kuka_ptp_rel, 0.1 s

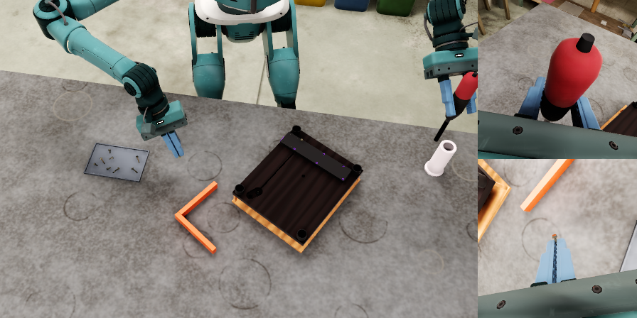R joints 83 61 -86 108 -97 63 41, 507 -224 833, 34 30 -89, 17 -95 -25, 2. L joints 90 69 -70 103 -123 61 41, 601 378 1044, 86 5 -50, 5 -100 -1, 34. Torso joints 267. Base. Camera 1181 -144 1830, -54 6 -84, 10 100 0

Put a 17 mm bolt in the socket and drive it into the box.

R: PTP_REL {A1 -1.07, A2 -2.20, A3 0.68, A4 -0.45, A5 -1.41, A6 -3.82, A7 -1.60}
R: GRIP(0.2)
L: PTP_REL {A1 0.37, A2 -2.80, A3 0.18, A4 0.18, A5 -0.90, A6 1.63, A7 1.58}
L: GRIP(10.0)
